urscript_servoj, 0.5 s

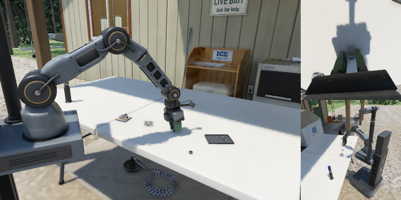R joints -1 54 85 2 28 -5, 622 14 25, 21 2 -98, 8 -100 0, 26. Torso joints 480. Base. Camera 154 -773 475, 37 87 -32, 92 -39 0
servoj([-0.0196, 0.9401, 1.4883, 0.0305, 0.4930, -0.0836])
rq_move(185)
set_torso([0.480])
set_base([0.000, 0.000, 0.0000])

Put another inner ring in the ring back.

rq_move(202)
set_base([0.000, 0.000, 0.0005])
